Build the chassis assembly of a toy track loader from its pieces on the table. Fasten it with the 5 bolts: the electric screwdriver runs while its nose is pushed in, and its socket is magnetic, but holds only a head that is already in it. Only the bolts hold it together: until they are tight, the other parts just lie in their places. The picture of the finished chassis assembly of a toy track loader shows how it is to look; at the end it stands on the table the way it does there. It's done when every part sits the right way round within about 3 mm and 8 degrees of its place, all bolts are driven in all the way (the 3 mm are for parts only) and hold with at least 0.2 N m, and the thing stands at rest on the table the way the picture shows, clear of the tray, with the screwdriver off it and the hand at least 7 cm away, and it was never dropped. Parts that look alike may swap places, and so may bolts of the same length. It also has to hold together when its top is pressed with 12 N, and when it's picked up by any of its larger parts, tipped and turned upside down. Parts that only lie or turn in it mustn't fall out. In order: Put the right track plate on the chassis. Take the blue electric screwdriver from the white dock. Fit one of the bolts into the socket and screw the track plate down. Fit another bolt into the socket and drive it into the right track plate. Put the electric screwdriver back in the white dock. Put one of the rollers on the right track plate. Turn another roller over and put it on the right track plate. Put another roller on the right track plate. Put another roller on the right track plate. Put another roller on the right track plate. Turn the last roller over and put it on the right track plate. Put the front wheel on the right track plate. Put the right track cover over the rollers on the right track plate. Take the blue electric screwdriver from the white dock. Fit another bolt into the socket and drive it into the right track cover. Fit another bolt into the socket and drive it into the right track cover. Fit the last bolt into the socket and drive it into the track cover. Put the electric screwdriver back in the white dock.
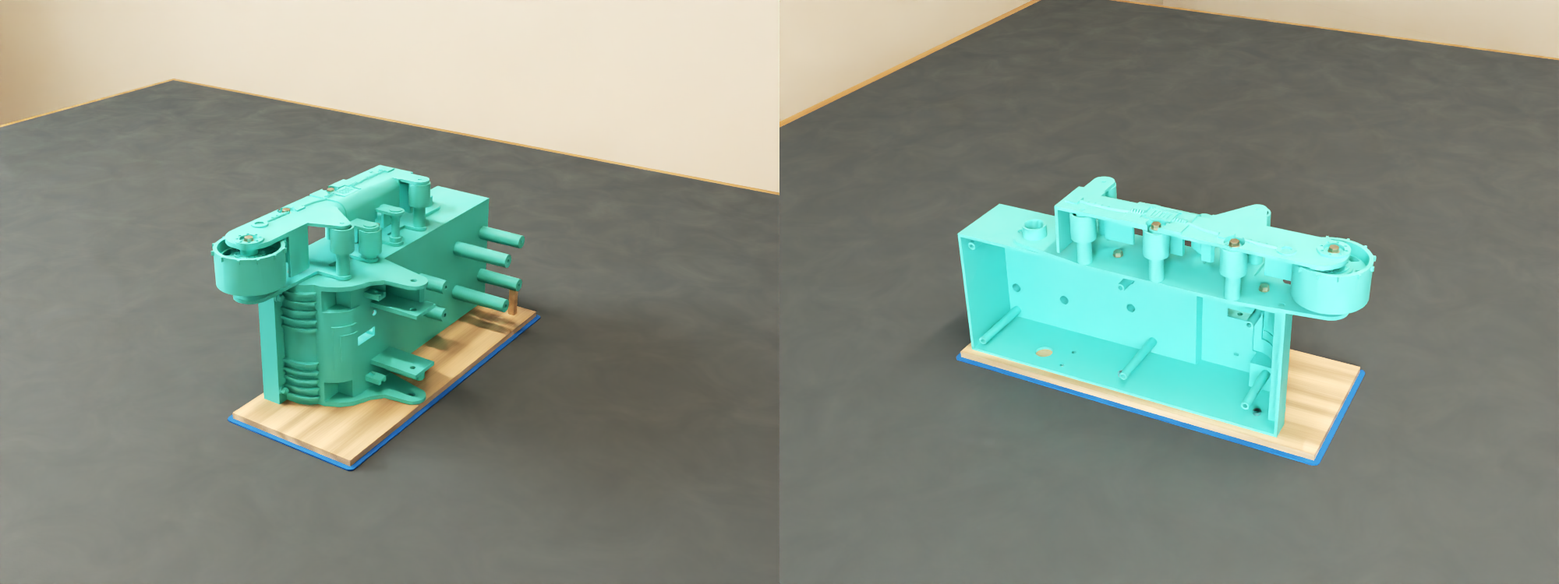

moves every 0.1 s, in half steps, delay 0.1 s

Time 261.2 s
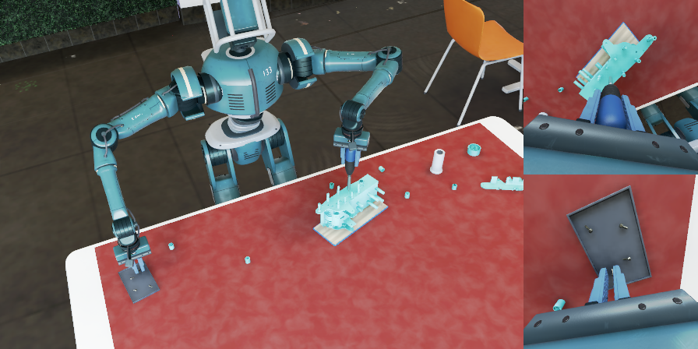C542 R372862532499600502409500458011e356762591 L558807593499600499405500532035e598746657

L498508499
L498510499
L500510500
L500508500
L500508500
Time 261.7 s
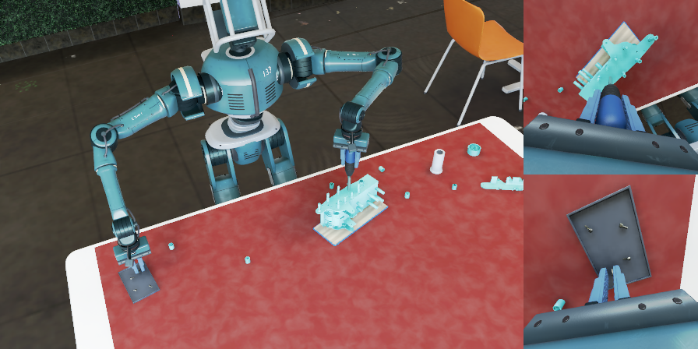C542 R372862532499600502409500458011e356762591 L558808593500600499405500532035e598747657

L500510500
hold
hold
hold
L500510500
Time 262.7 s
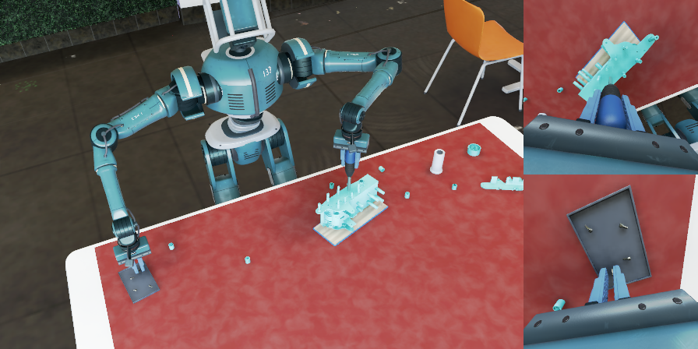C542 R372862532499600502409500458011e356762591 L558809593500600499405500532035e598747657

hold
hold
L500510500
hold
hold
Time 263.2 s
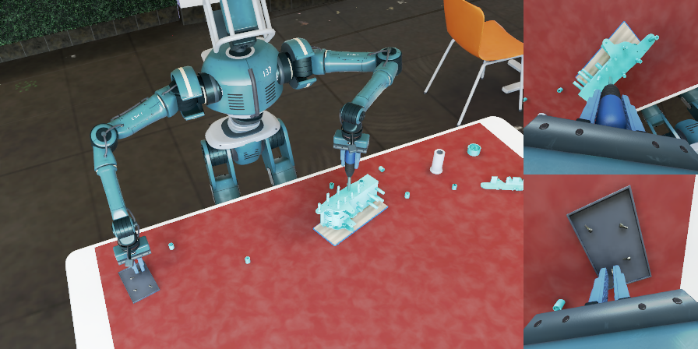C542 R372862532499600502409500458011e356762591 L558809593500600499405500532035e598747657

hold
L500510500
hold
hold
L500510500
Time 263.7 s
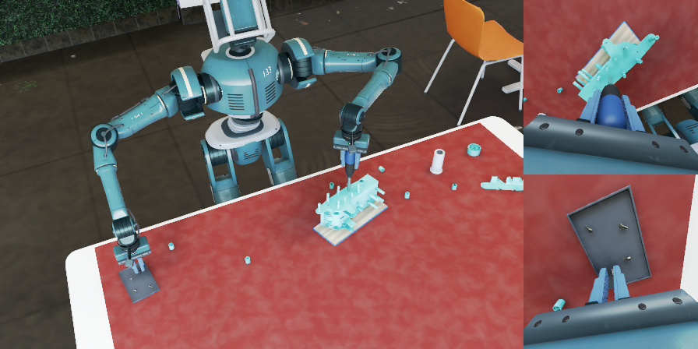C542 R372862532499600502409500458011e356762591 L558810593500600499405500532035e598747657

hold
hold
hold
L500510500
hold
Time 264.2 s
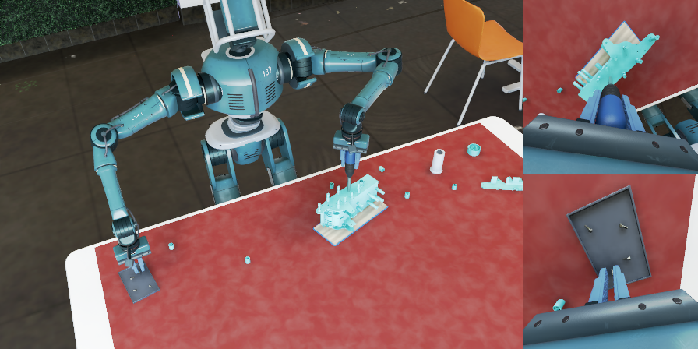C542 R372862532499600502409500458011e356762591 L558810593500600499405500532035e598747657

hold
hold
hold
hold
hold
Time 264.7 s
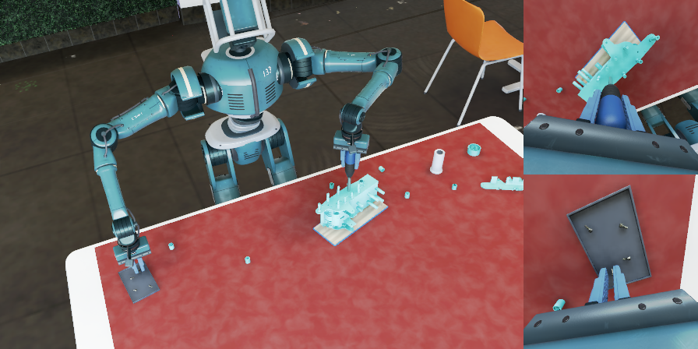C542 R372862532499600502409500458011e356762591 L558810593500600499405500532035e598747657

Le500624500
Re500500500
Le499584504
hold
hold
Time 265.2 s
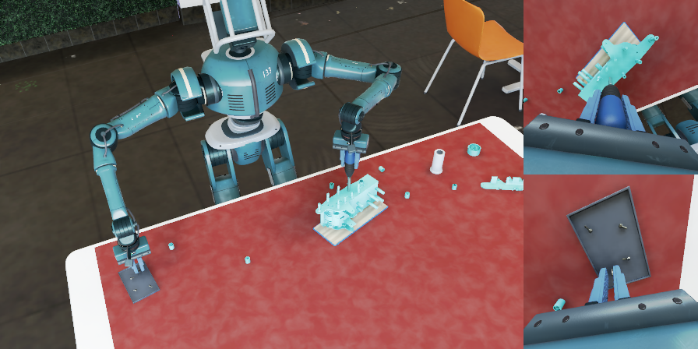C542 R372862532499600502409500458011e356762591 L558810593499600498405500531035e598762657

hold
hold
hold
hold
hold
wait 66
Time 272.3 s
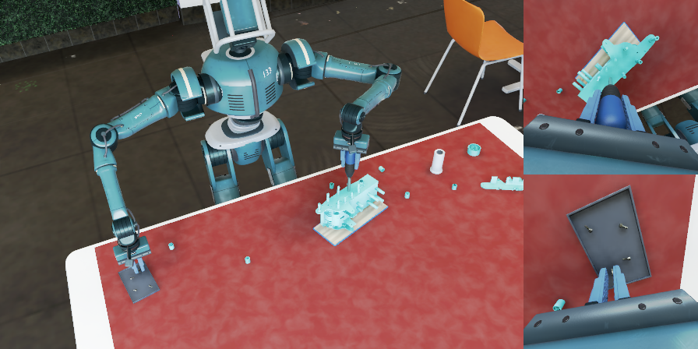C542 R372862532499600502409500458011e356762591 L558810593499600498405500532035e598762657

hold
hold
hold
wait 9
R501502498 L499508502
R501506498 L499504502
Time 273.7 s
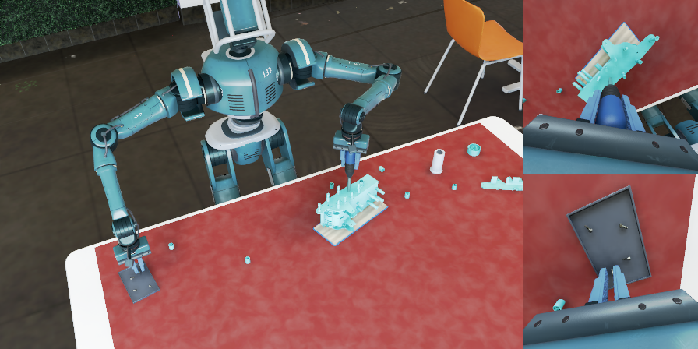C542 R372862532499600502409500458011e356762591 L558810593499600498405500532035e598762657

R499510498 L500496500
R499510498 L502484501
R499510498 L502468501
R500508500 L499444502
R499506502 L498440501
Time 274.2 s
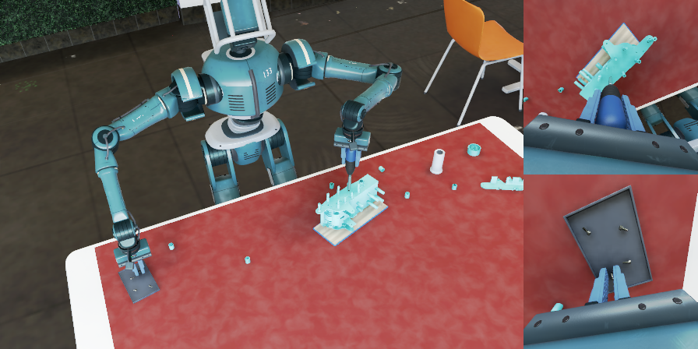C542 R372864531499600503409500458011e357763590 L558805593499600499405499532035e598761657

R500506500 L500454500
L502472501
hold
hold
R500502500500500500489
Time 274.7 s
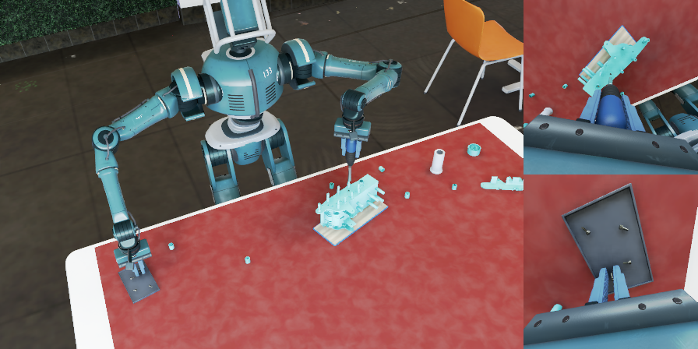C542 R372865531499600502409500458011e357764590 L558797593499600499405500532035e598758655

hold
hold
R500502500
hold
hold
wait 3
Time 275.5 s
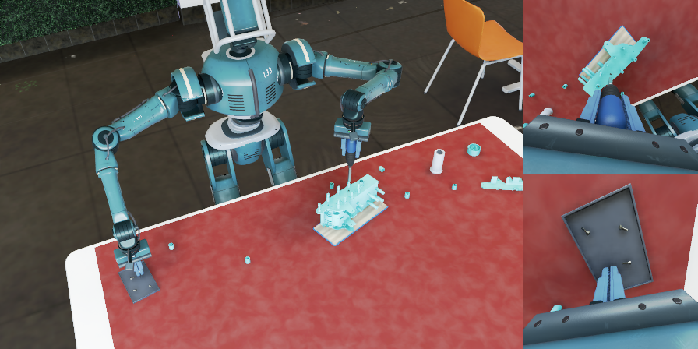C542 R372865531499600502409500458002e358764590 L558797593499600499405500532035e598758655

hold
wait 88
L497498497500502500500
R502496501 L487500494499504504500
R504488501 L470500487495506509500
R514474502501508498500 L443502475490512520500
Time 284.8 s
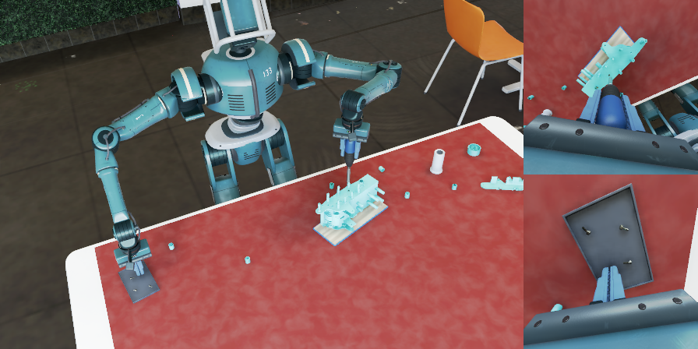C542 R372864531499600503409500458002e357763590 L556797592497600498406498533035e598758655

R529462506504518495500 L415504463487516530500
R554454514505530491500 L397504454484520535500
R574452517507540490500 L389502451479522536500
R590456522510550488500 L387502451477522537500e481530465
R600460522510554486500e504488493 L385506450474522538500
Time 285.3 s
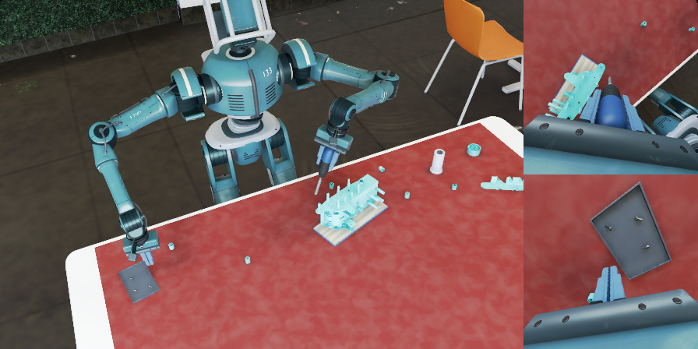C542 R385854534506600505402507482002e355761592 L532799582469594487416479550035e594764647

R604468522512556487500 L388510449474520538500
R605474520514556487500 L390512449473520536500
R607480520516554488500 L395518451471518535500
R608482521518554489500 L400520457472516533500
R608482523520554489500 L415524463476512526500
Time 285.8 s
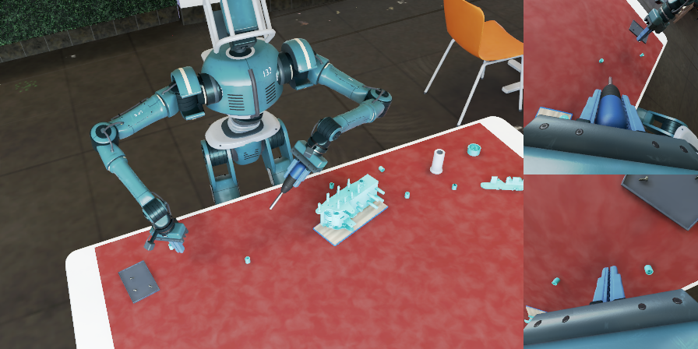C542 R415846541522597511409517538002e359759587 L500803567435572475438469572035e585779637

R608480523520554489500 L429524471482508518500
R607480525522554490500e532496470 L456520481491504510500
R607478525522554490500 L476512491496502505500
R607474527524552490500
R602470527525550493500
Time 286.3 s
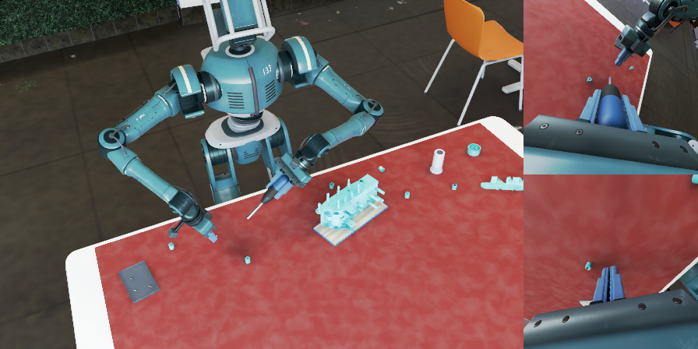C542 R445840549537592515439512579002e368759579 L489808563428564472444470577035e579784634

R587466523523542494500
R568470517518534495500e527490479
R544478513511522497500 L500498500
R525486507505510497500
R512490503
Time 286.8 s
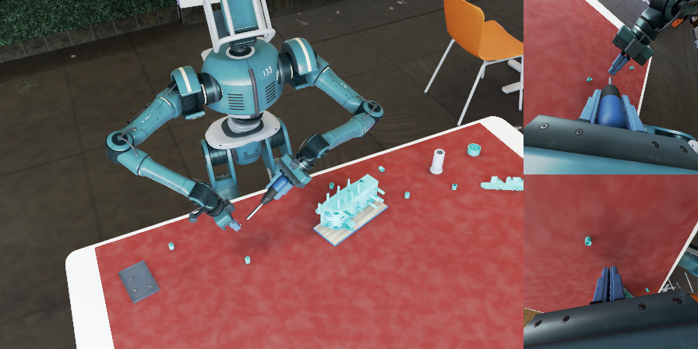C542 R461834553544588516462502592002e374758574 L489807563428564472444470577035e579785633

R503496503
R501498502
hold
R502498501
hold
hold
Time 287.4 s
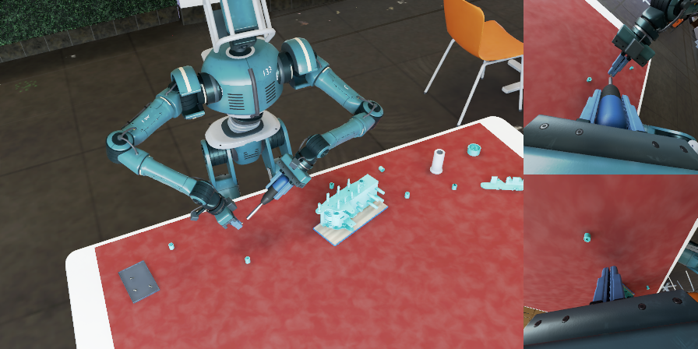C542 R462833553545588516462502593002e374758574 L489807563428564472444470577035e579785633

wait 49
R503500503
R510498507
R514496508
R513492504
R510490503
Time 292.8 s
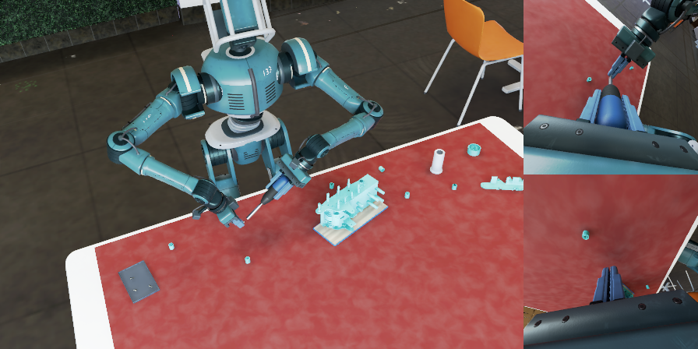C542 R463832554545588516462502593002e375758573 L489807563428564472444470577035e579785633

R508490502
R506492502
R506494502
hold
R501498502
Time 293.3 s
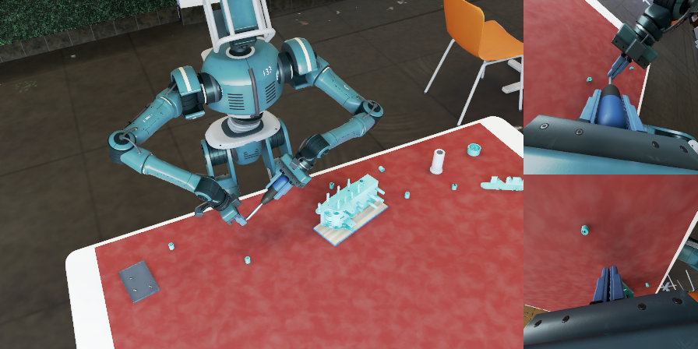C542 R466830555545588516462502593002e376757573 L489807563428564472444470577035e579785633

hold
R500498500
hold
R502498499
hold
R502498501
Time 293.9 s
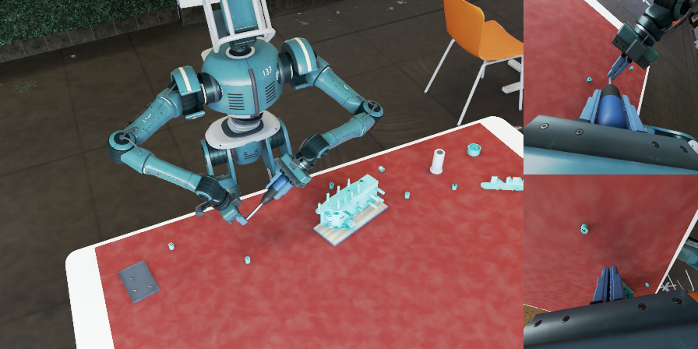C542 R466830555545588516462502592002e376757573 L489807562428564472444470577035e579785633

R501498502506496502500
R501498502515488506500
hold
R500500500494506498500
R500500500479518492500
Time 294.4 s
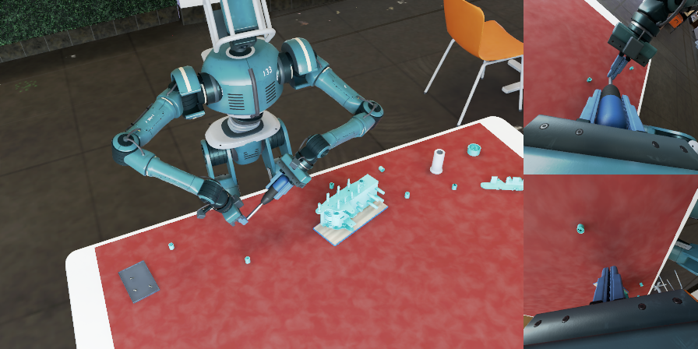C542 R466830555542588524458496590002e380757571 L489807562428564472444470577035e579785633

R498498499476522491500
R500498500481516493500
R500498500493508496500
hold
R500500500
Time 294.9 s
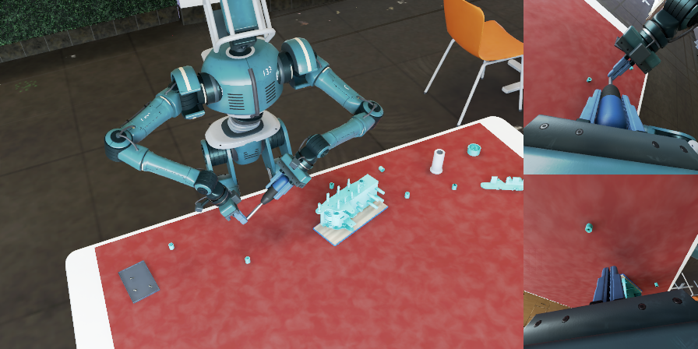C542 R466830555549587505470511595002e373756575 L489807563428563472444470577035e579785633

hold
hold
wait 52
R500500500500500500514
R500500500500500500508
hold
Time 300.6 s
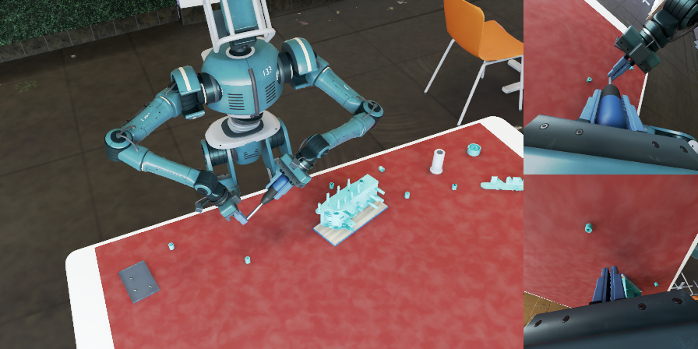C542 R466830555549587505470511595008e373756575 L489807563428564472444470577035e579785633

hold
hold
R498498499 L506496502501500498500
R494494500498498499500 L512492503501500496500
R485488500495492503500 L531482509503500488500
R475484499491486508500 L551474517508500479500
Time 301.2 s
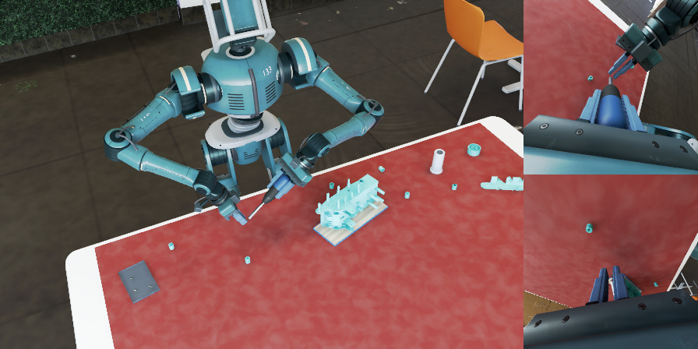C542 R465829555549587505469512594010e373756575 L491807563430566473443471577035e579784633

R464488496487474515500 L575466522512500466500
R454494495483462522500 L592464527518500453500
R449504496482454526500 L604464530519500447500
R446512493482450528500e505484497 L610468532522500446500
R446518493483448529500 L611478532522500446500
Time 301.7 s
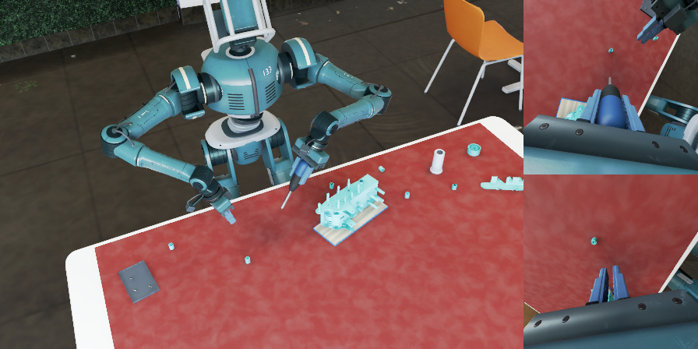C542 R454828554531595505440516578010e371753576 L514799570459590483434484573035e585768633

R448518491485446529500 L606492529519500447500
R452520492490450528500 L589510524517500457500
R458516494493456525500 L564522516513500468500
R468512497494466519500 L540526512508500479500
R477508500496478513500 L519518506
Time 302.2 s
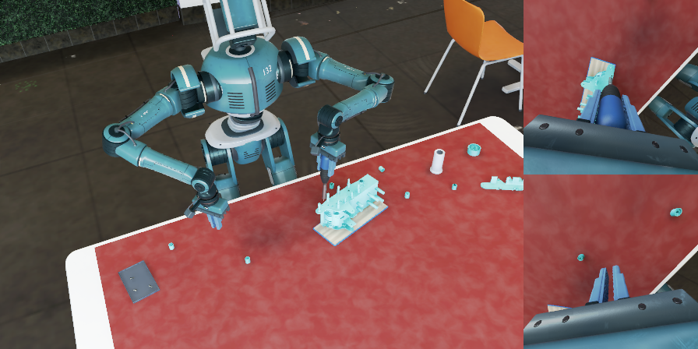C542 R441832551505600503410503543010e373751575 L536800576496600498430499572035e587757633

R489504501498488506500 L505510504
R496502501499496502500 L500506500
R500500500 L500504500
L500502500
hold
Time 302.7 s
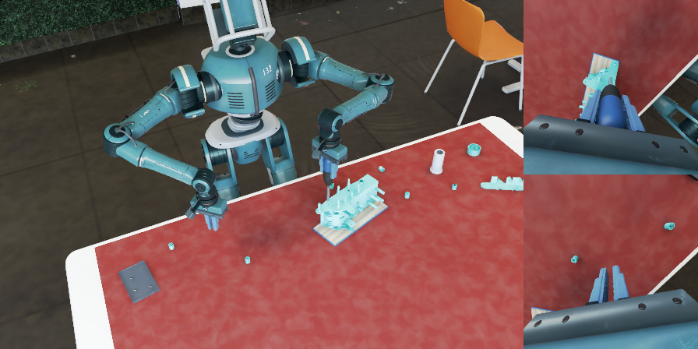C542 R438833551501600502407500536010e373751575 L538803577498600498431500572035e587758634

L500500500
hold
hold
hold
hold
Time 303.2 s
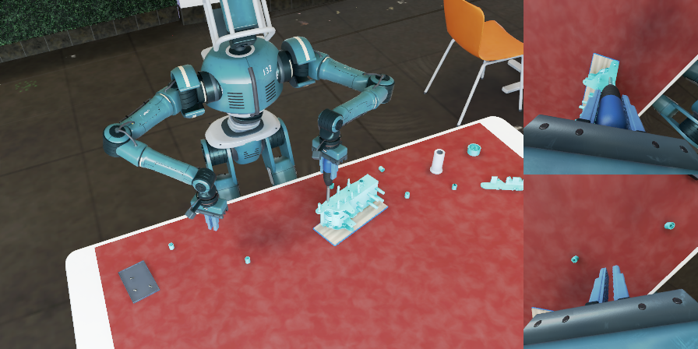C542 R439833551501600502407500536010e373751575 L538803577498600498431500572035e587758634

hold
hold
hold
hold
hold
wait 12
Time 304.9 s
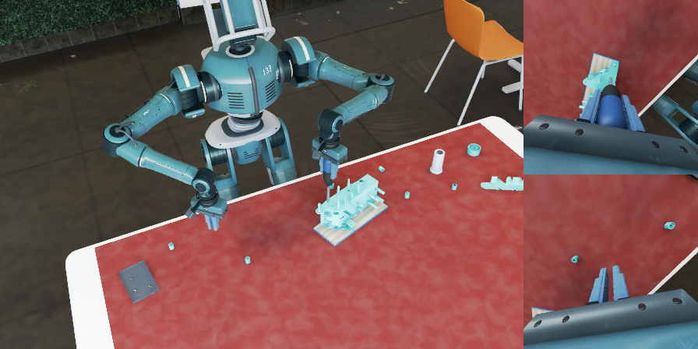C542 R439833551501600502407500536010e373751575 L538803577498600498431500572035e587758634

hold
hold
hold
hold
hold
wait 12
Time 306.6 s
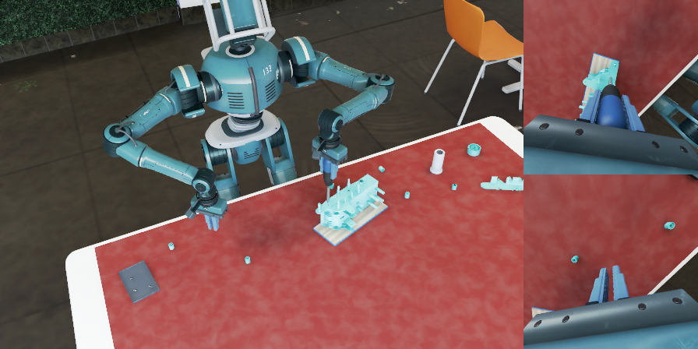C542 R439833551501600502407500536010e373751575 L538803577498600498431500572035e587758634

hold
hold
hold
hold
hold
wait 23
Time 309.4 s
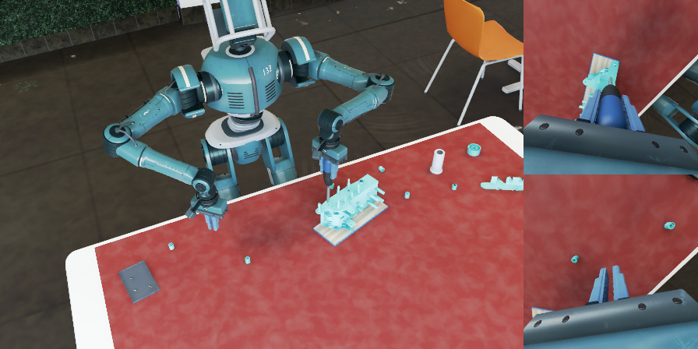C542 R439833551501600502407500536010e373751575 L538803577498600498431500572035e587758634

L500500500
L501504502
L501510504
L501510504
L500508500
L500506500
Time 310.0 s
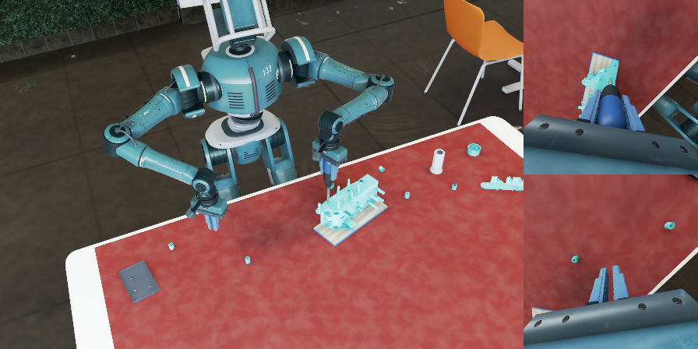C542 R439833551501600502407500536010e373751575 L538805577498600498431500572035e587759635

L500504500
L500502500
L500502500
hold
hold
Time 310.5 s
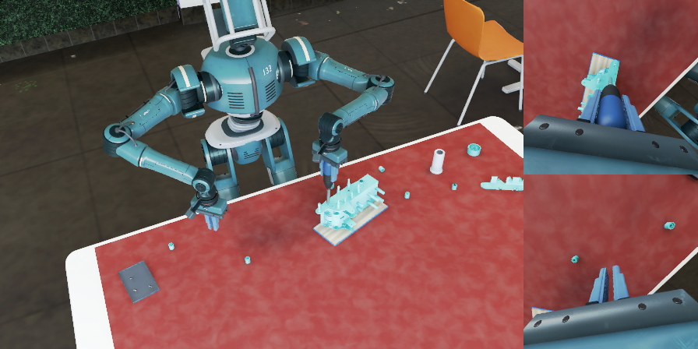C542 R439833551501600502407500536010e373751575 L538807577498600498431500572035e587760635

L500498500
hold
hold
L500500500
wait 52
L498500499
L498504499
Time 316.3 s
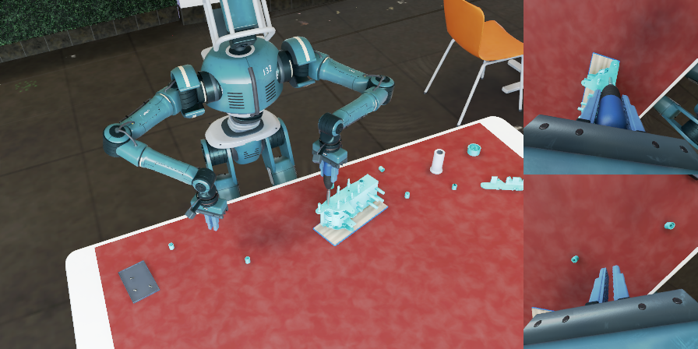C542 R439833551501600502407500536010e373751575 L538807577498600498431500572035e587760635

L500506500
L500506500
L500506500
L500508500
L500508500
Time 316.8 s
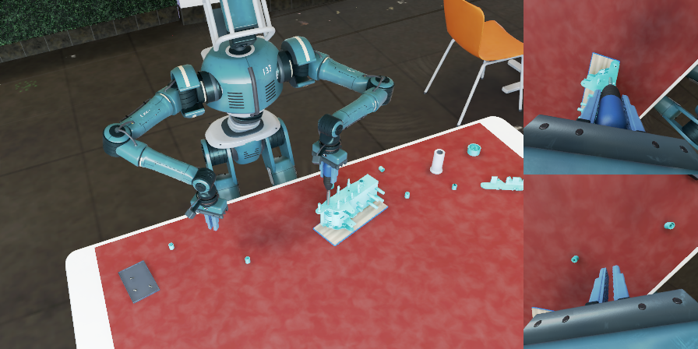C542 R439833551501600502407500536010e373751575 L538808577498600498431500572035e587760635

L500508500
L500510500
hold
hold
L500508500
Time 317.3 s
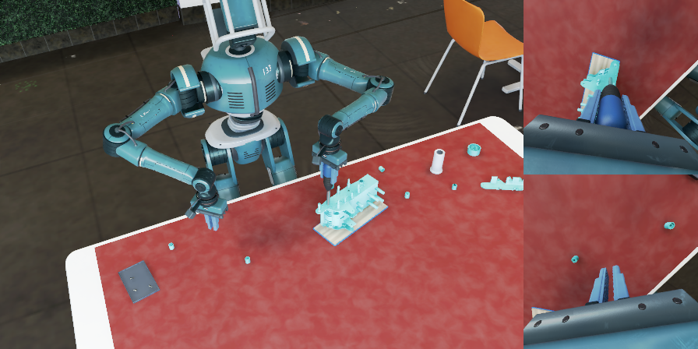C542 R438833551501600502407500536010e373751575 L538809577498600498431500572035e587761635

L500510500
hold
hold
hold
L500510500
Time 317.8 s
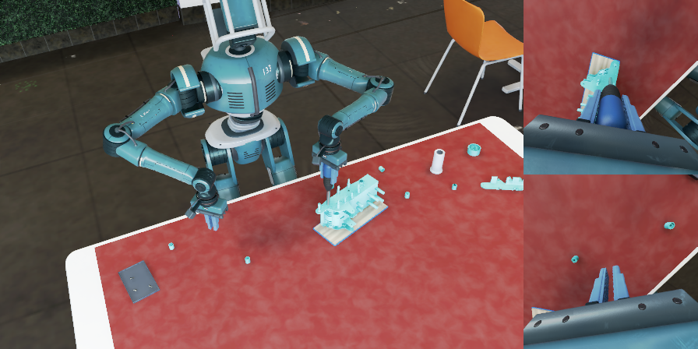C542 R438833551501600502407500536010e373751575 L538809577498600498431500572035e587761635

hold
hold
L500510500
hold
hold
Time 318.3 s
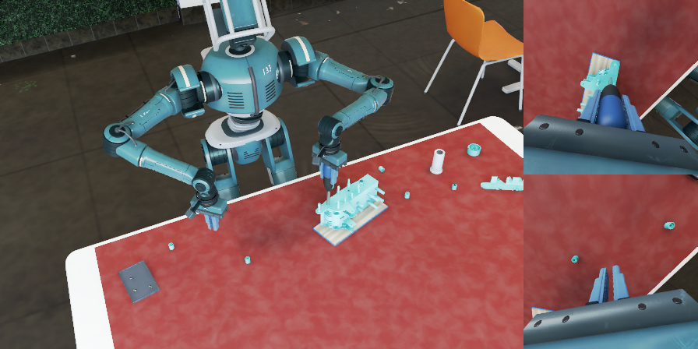C542 R438833551501600502407500536010e373751575 L538809577498600498431500572035e587761635

hold
L500510500
hold
hold
hold
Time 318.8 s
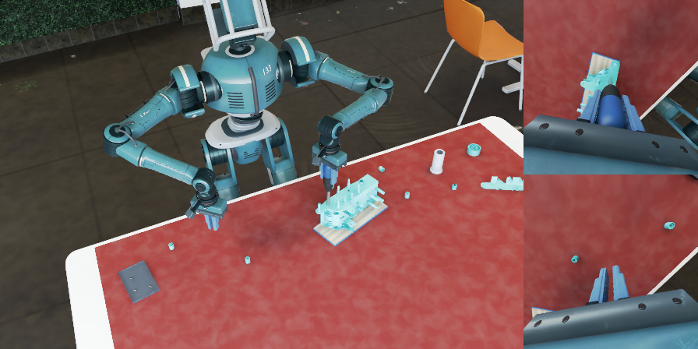C542 R438833551501600502407500536010e373751575 L538809577498600498431500572035e587761635

L500510500
hold
hold
hold
L500510500
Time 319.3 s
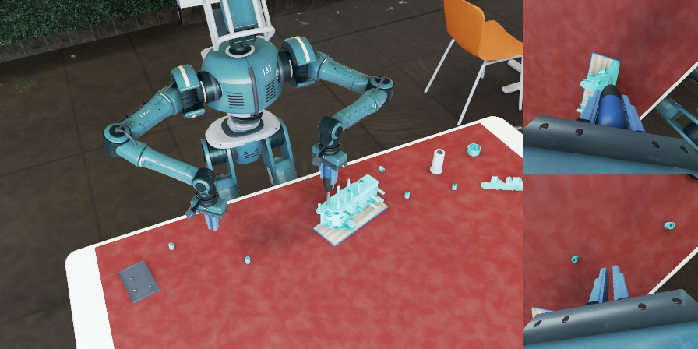C542 R438833551501600502407500536010e373751575 L538810577498600498431500572035e587761635

hold
hold
hold
hold
hold
